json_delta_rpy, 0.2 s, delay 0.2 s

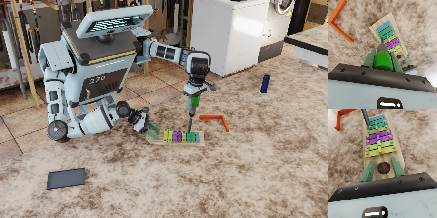R 528 40 27, 51 59 -63, 76 -66 0, 48. L 624 175 187, -9 1 -100, 8 -100 -2, 37. Base. Camera 1486 -697 915, -66 54 -53, 62 79 3

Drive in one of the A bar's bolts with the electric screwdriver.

{"left": {"position": {"x": -0.1, "y": 0.6, "z": -2.4}, "rotation": {"roll": -0.8, "pitch": -0.4, "yaw": -6.7}, "grip": 0.25}}
